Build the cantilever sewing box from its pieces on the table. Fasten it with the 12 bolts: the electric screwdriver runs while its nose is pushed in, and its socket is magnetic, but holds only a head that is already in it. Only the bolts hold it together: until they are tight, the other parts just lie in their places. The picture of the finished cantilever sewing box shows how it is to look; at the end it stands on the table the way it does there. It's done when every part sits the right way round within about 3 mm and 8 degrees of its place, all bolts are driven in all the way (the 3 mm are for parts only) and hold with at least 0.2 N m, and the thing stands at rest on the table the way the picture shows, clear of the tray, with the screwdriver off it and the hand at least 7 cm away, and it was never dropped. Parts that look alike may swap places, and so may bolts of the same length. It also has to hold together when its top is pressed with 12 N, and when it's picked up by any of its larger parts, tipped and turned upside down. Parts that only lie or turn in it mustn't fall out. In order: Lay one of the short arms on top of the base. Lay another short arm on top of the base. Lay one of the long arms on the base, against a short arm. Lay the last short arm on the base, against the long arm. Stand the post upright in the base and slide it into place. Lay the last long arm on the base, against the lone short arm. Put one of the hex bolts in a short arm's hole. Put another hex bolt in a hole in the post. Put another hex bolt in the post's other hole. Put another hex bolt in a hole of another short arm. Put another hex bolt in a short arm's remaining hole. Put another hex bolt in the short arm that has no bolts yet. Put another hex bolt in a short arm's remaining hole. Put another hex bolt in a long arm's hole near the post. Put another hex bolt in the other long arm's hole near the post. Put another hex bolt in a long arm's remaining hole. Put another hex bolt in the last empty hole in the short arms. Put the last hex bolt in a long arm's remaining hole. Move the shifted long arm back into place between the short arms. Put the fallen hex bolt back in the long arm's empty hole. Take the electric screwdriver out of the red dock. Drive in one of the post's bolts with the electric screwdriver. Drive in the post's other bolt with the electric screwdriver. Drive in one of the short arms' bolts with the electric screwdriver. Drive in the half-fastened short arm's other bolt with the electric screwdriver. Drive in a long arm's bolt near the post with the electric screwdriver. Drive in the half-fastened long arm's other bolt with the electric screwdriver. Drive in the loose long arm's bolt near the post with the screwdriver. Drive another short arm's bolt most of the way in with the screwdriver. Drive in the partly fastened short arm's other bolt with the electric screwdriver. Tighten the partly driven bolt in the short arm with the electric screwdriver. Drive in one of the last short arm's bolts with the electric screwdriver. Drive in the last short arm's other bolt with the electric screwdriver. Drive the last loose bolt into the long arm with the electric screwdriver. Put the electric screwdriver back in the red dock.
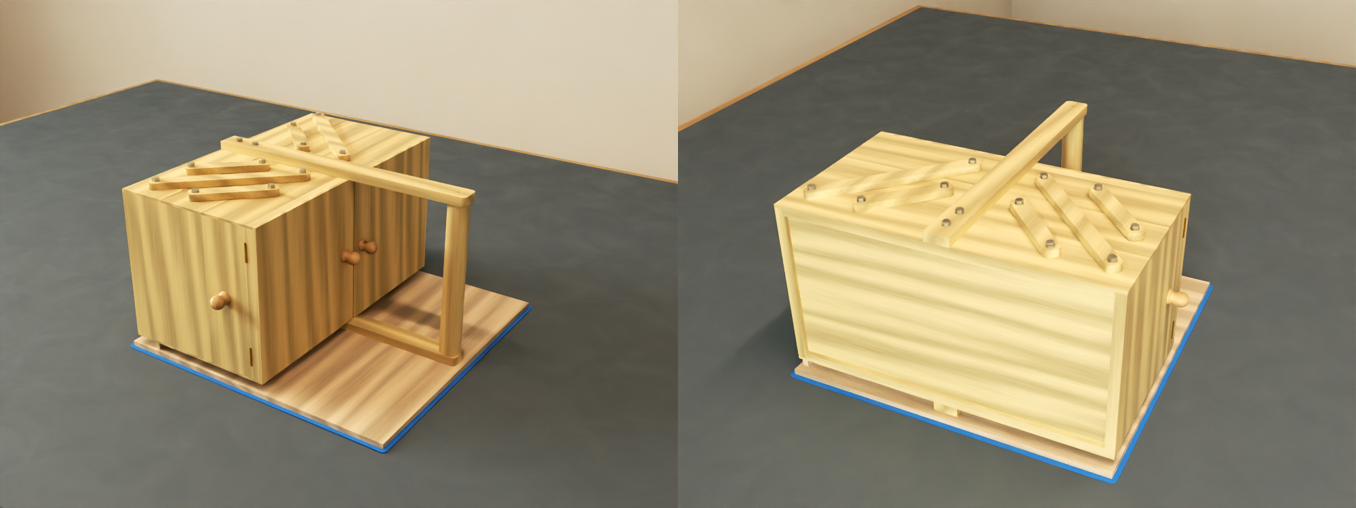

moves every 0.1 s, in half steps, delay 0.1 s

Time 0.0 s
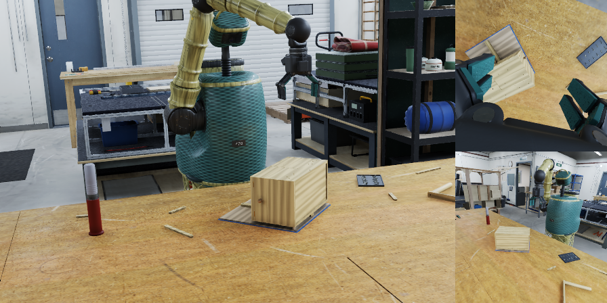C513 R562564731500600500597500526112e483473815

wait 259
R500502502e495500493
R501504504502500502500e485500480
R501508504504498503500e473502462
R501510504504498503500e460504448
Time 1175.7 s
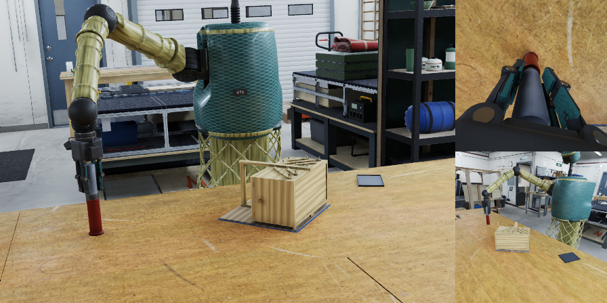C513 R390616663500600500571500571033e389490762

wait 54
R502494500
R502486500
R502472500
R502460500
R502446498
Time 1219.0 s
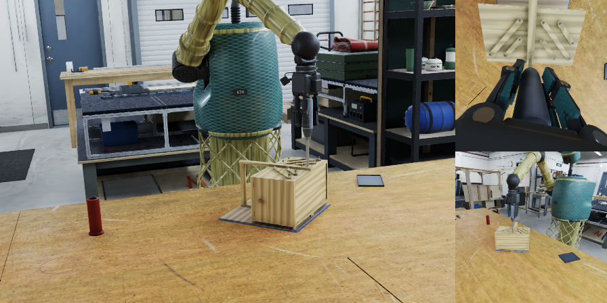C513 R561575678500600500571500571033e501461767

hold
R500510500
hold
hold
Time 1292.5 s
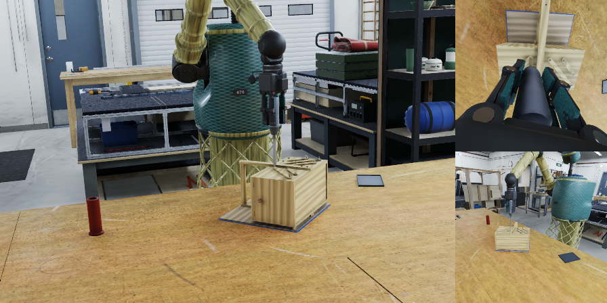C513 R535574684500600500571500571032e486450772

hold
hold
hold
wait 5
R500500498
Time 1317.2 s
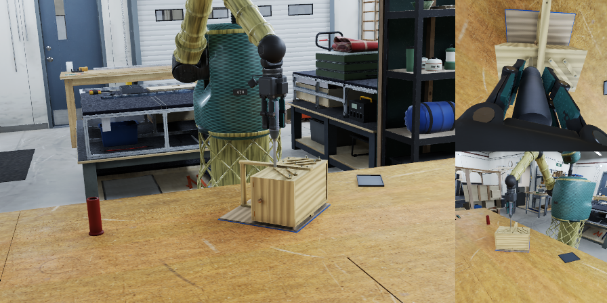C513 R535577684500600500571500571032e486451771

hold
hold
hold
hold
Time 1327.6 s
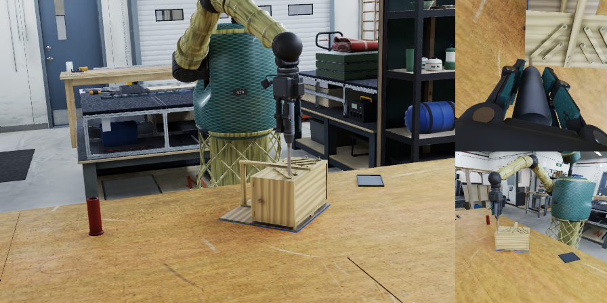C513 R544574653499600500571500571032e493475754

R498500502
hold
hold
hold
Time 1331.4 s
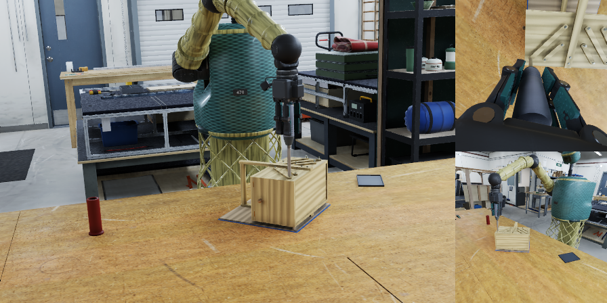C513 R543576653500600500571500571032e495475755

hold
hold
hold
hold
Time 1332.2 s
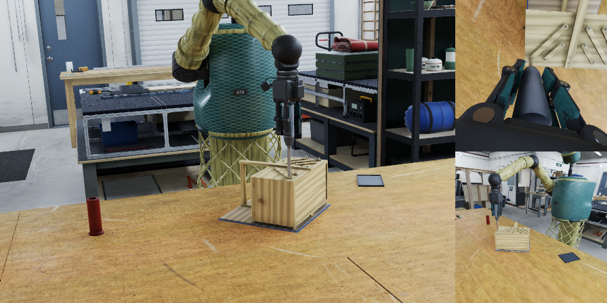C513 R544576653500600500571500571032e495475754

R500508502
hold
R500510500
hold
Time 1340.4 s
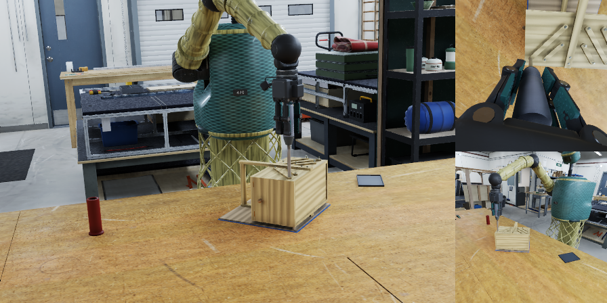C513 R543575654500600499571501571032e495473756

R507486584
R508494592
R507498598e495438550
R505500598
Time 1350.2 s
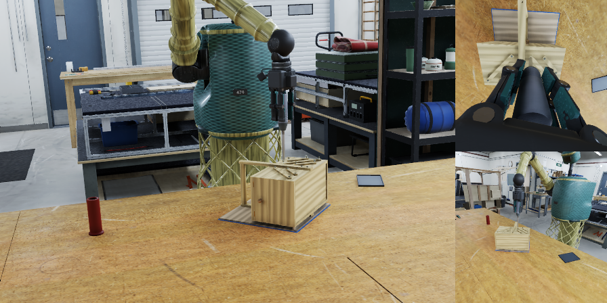C513 R543573697500600500571500571032e464454763

hold
R500498502
hold
hold
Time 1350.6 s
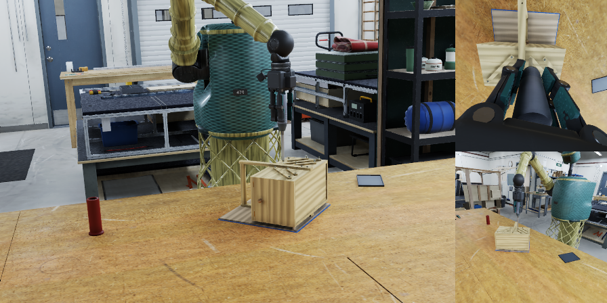C513 R543574697500600500571500571032e463454763

hold
hold
hold
hold
hold
hold
R502498500
hold
hold
hold
R500496500
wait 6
R502500500
hold
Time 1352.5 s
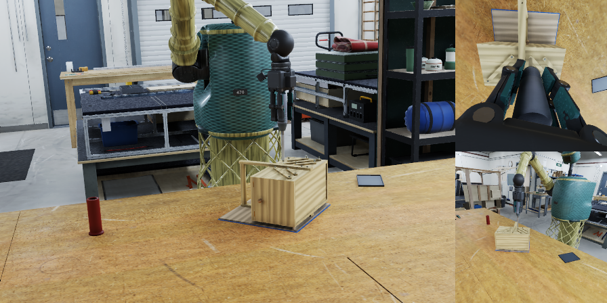C513 R543573697500600500571500571032e464454763

R500502500
hold
R500502502
hold
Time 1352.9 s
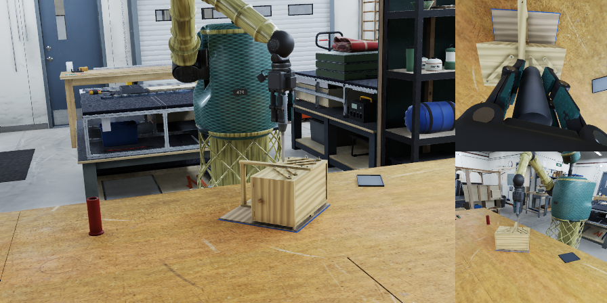C513 R543574697500600500571500571032e464455763

hold
R502500502
R500500502
hold
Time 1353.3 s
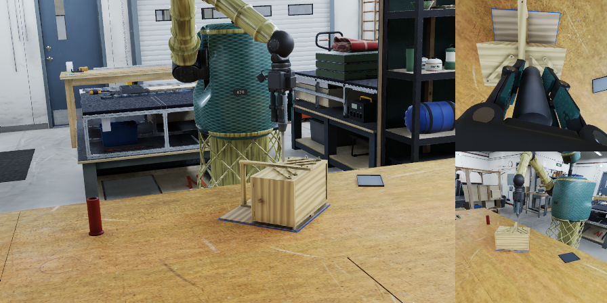C513 R544574697500600500571500571032e464454763

R500500502
R502500502
R500500502
hold
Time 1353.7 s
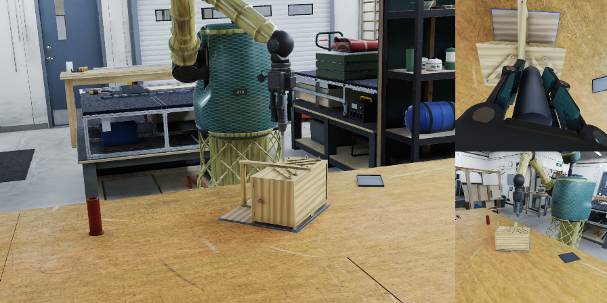C513 R544574697500600499571501571032e464454763

hold
hold
R502500500
R504500501
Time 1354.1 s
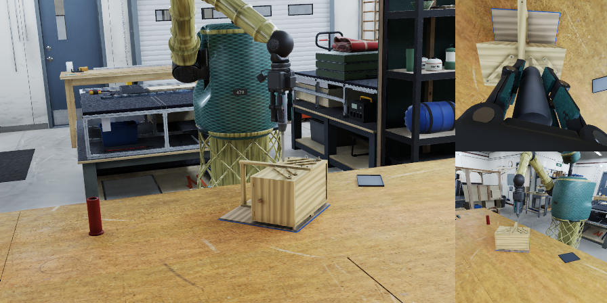C513 R543574697500600499571500571032e464454763

R504500503
R501500504
R499498506
R497500504
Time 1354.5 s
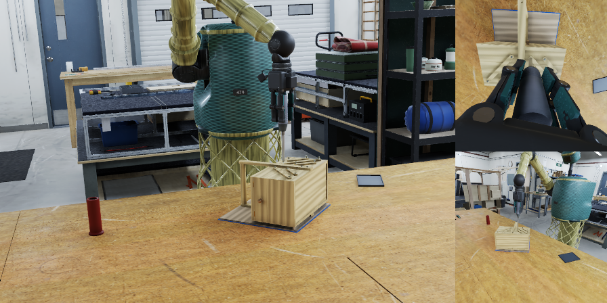C513 R544574697499600499571501571032e465454764

hold
R498500498
R498500498
R498500498
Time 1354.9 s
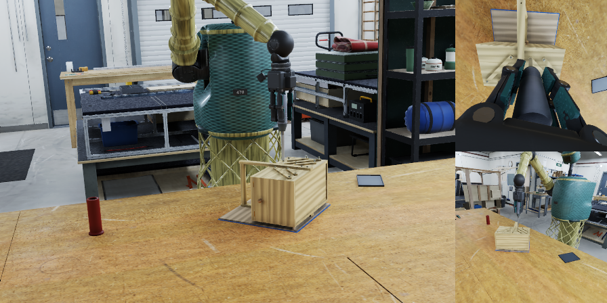C513 R543574698500600500571500571032e464454763

R500500498
R502500498
hold
R502498502
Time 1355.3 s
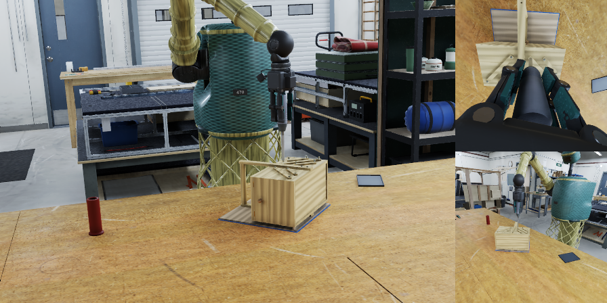C513 R543574697500600500571500571032e464454763

hold
R500500502
R500500502
hold
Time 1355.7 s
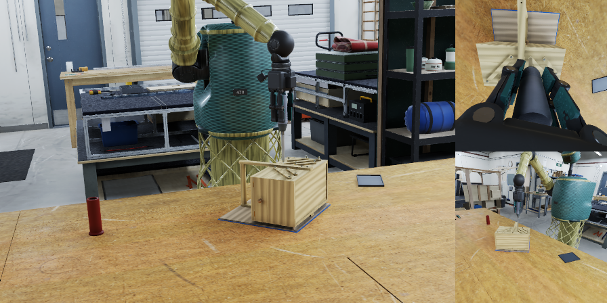C513 R544574697500600500571500571032e464454763

hold
hold
hold
hold
Re626446573
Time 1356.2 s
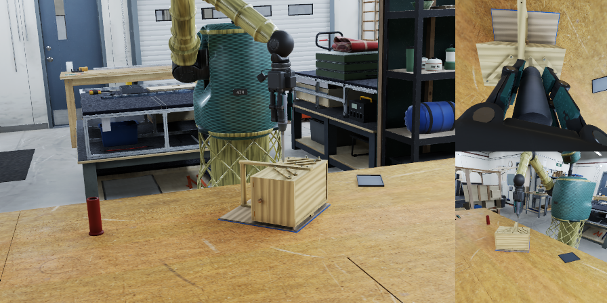C513 R543574697500600500571500571032e464454763

hold
hold
hold
hold
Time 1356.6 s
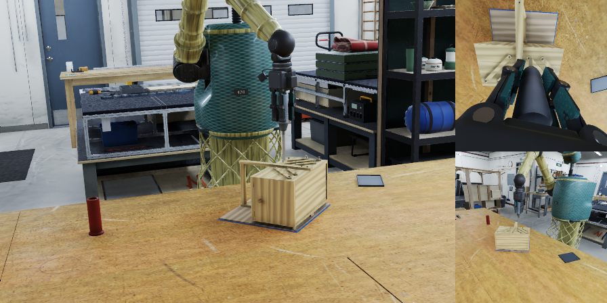C513 R544574698499600500571500571032e479447772

hold
R504500503
R507498505
R501498504
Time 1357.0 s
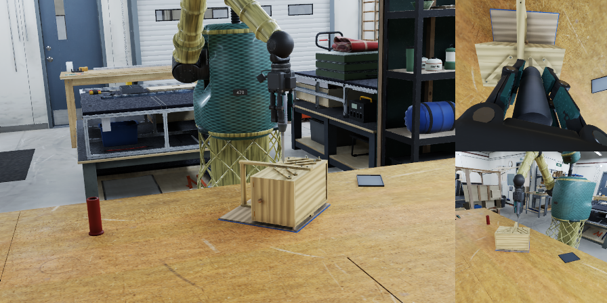C513 R544574698500600500571500571032e479447772

R497498506
R496500503
hold
R498500500
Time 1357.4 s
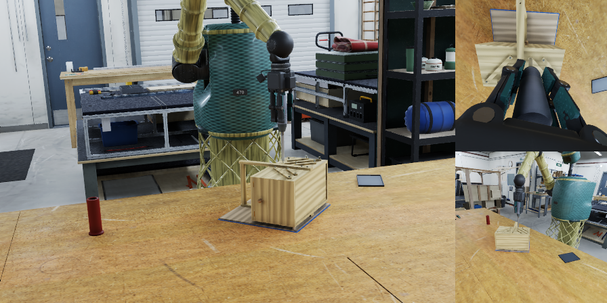C513 R543574698500600500571500571032e480447773

R498500498
R497500496
R499500494
R501500494
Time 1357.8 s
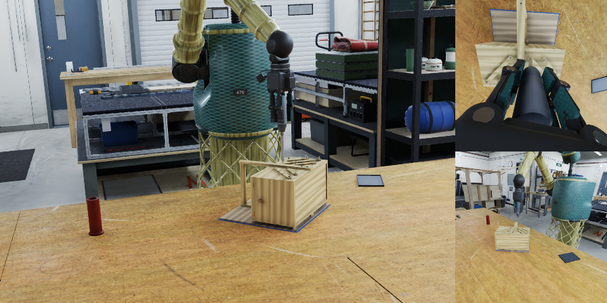C513 R543574698500600500571499571032e479447773

R503500496
R504500497
R504500499
R504500501
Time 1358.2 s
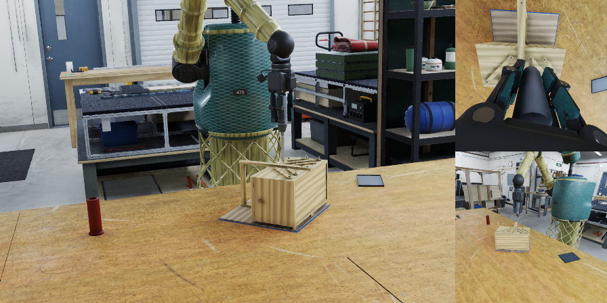C513 R544574697500600501571499571032e480448772

R503500504
R503500506
R501500506
R499500506
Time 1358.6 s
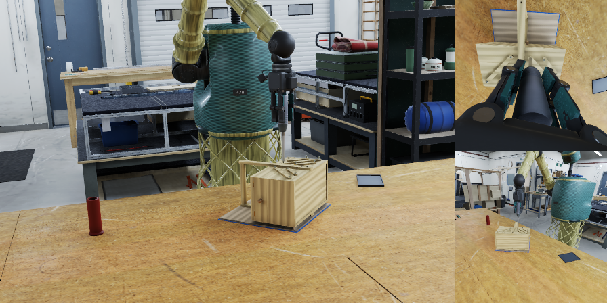C513 R544574698499600500571500571032e481447773

R497500504
R498500502
R498500500
R498500498
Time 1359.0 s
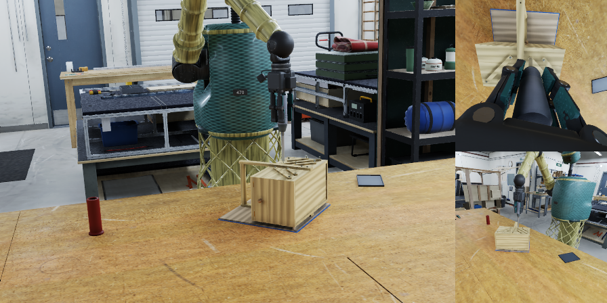C513 R544574698500600500571500571032e480447773

hold
R500500498
hold
hold
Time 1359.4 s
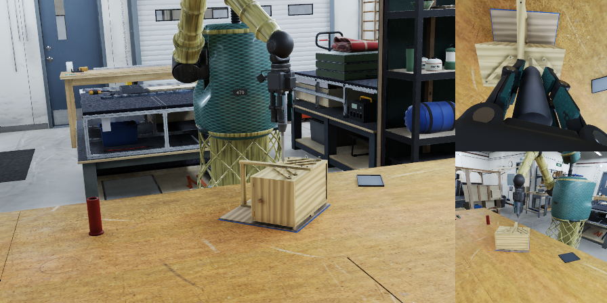C513 R543574698500600500571500571032e480447772

hold
hold
hold
hold
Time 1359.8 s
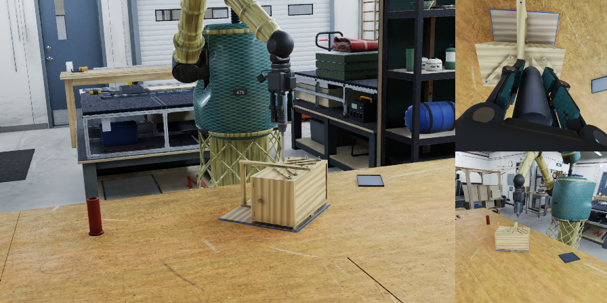C513 R543574698500600500571500571032e480447772

hold
hold
Re551488527
hold
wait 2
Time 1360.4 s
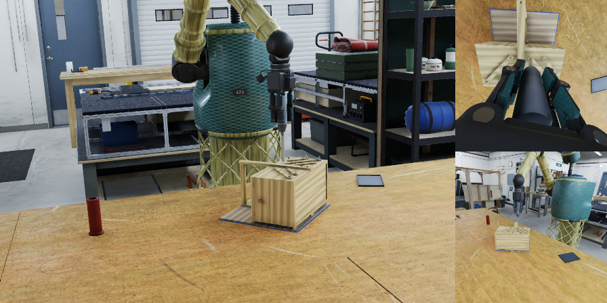C513 R543574698500600500571499571032e485446776

hold
hold
R502504502
R502506500
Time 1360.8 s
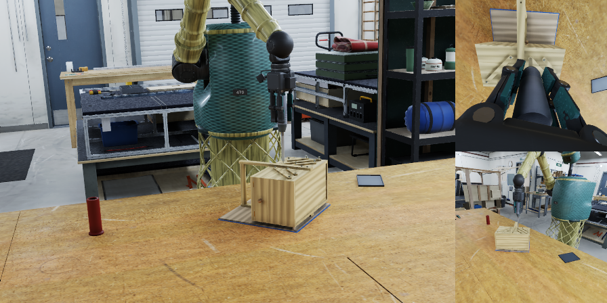C513 R543574698500600500571499571032e485446776

R500506500
hold
R500506500
hold
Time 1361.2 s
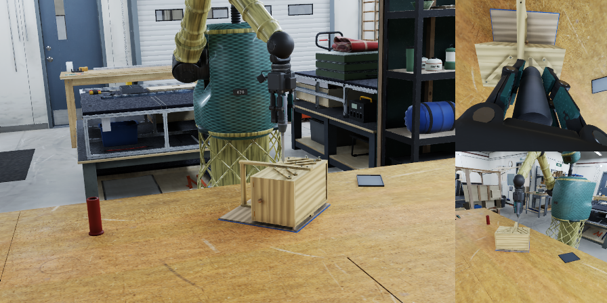C513 R543575698500600500571500571032e486446776

R500508500
hold
R500506500
R500506500
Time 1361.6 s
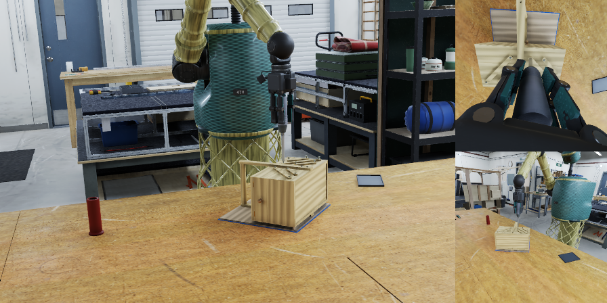C513 R544575698500600500571500571032e486446775

hold
R500508500
hold
hold
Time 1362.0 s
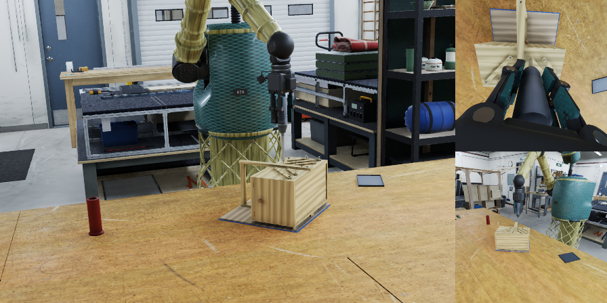C513 R544575698500600500571500571032e486446775

hold
R500508500
hold
hold
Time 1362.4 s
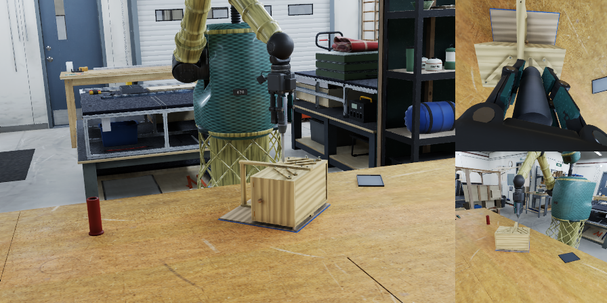C513 R543575698500600500571500571032e486446775

hold
R500508500
hold
hold
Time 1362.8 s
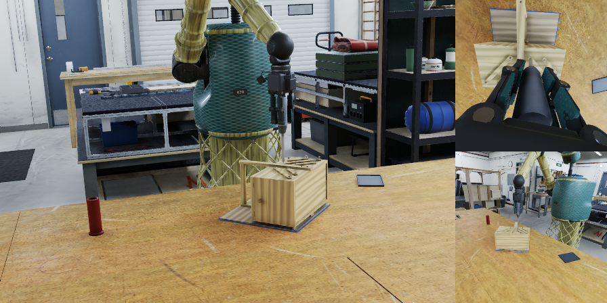C513 R543576698500600500571500571032e486446775

hold
R500508500
hold
hold
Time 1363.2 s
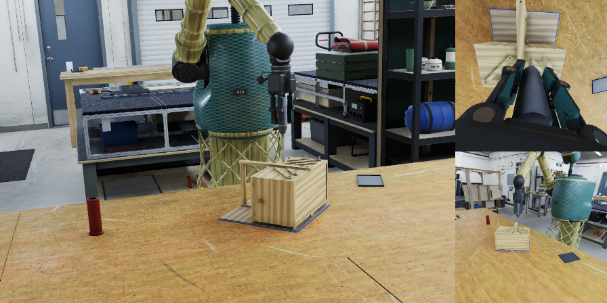C513 R543576698500600500571500571032e486446775

hold
R500508500
hold
hold
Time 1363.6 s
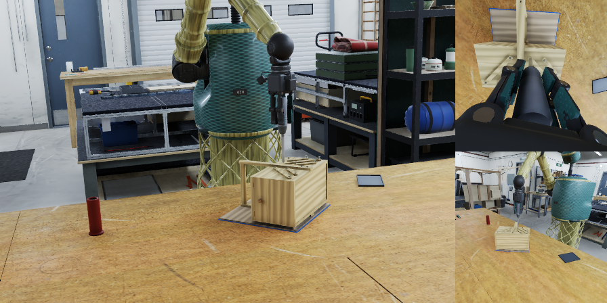C513 R543576698500600500571500571032e486446775

R500508500
hold
R500508500
hold
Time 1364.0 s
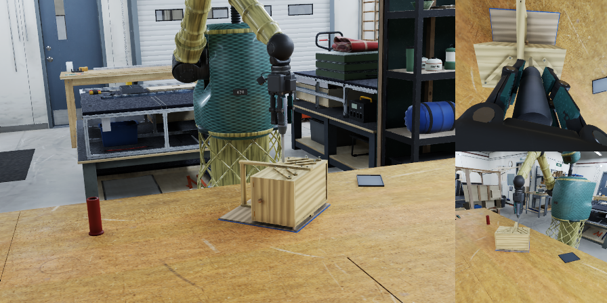C513 R543576698500600500571500571032e486446775

R500508500
hold
R500508500
hold
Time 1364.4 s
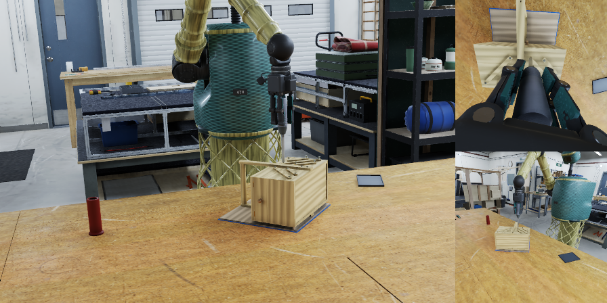C513 R543576698500600500571500571032e486446775

R502510500
hold
R500508500
hold
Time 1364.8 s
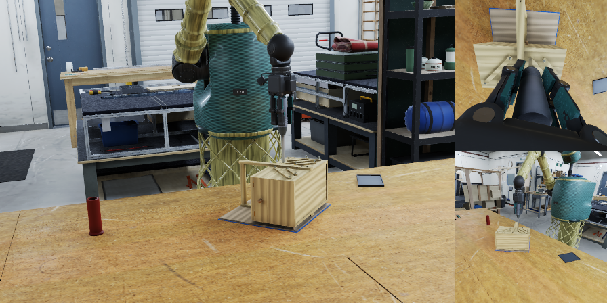C513 R544577698500600500571500571032e486447775

hold
hold
hold
hold
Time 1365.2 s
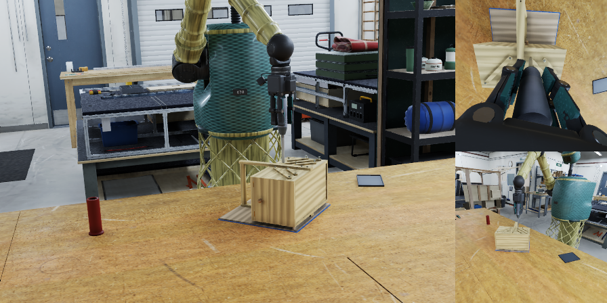C513 R543577698500600500571500571032e486447775

Re530498514
hold
hold
hold
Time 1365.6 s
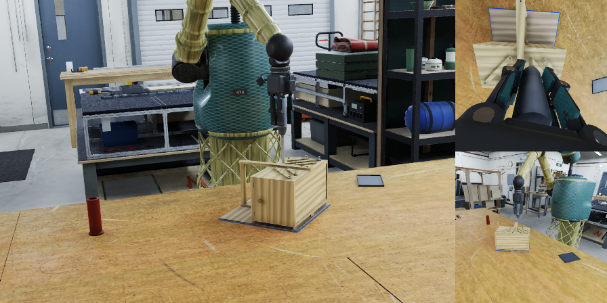C513 R543577697501600500571499571032e489446776

hold
hold
hold
R502508500
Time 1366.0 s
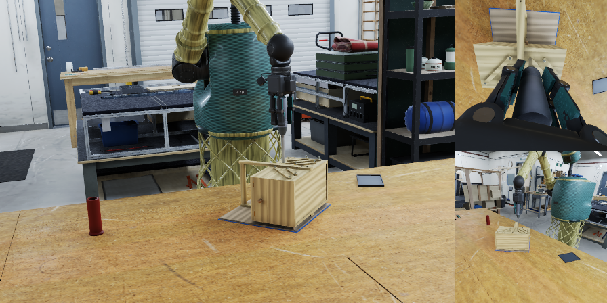C513 R543577698500600500571500571032e489446777

hold
hold
R500508502
hold
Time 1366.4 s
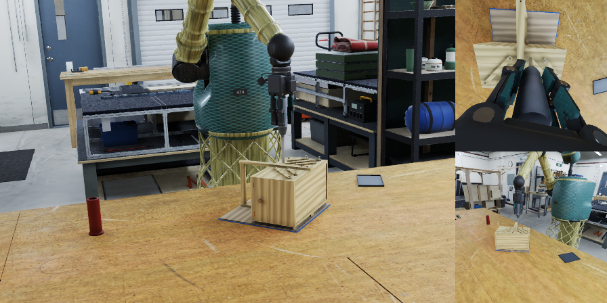C513 R544577698500600500571500571032e490446777

hold
hold
R500508500
hold
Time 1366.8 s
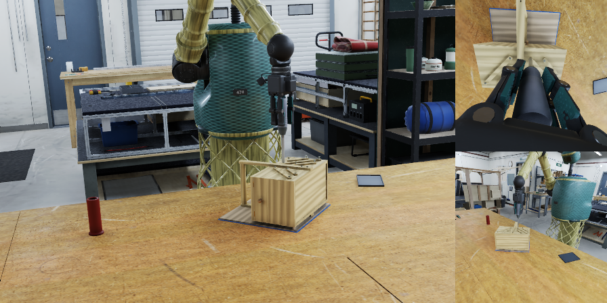C513 R543577698500600500571500571032e490446777

hold
hold
hold
hold
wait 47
